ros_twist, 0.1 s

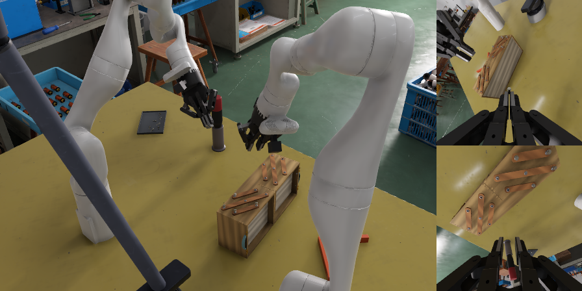R 398 53 242, 6 38 -92, -83 54 17, 20. L 424 254 216, -25 -73 -63, -51 66 -55, 2. Camera -348 -544 945, 57 56 -60, 68 -73 -4

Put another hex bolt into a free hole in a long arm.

right_twist: {linear: {x: -0.003, y: 0.060, z: 0.005}, angular: {x: -0.25, y: -0.31, z: 0.46}}
right_gripper: {position: 0.020}
left_twist: {linear: {x: -0.014, y: -0.132, z: 0.007}, angular: {x: 0.01, y: 0.60, z: 0.38}}
left_gripper: {position: 0.000}
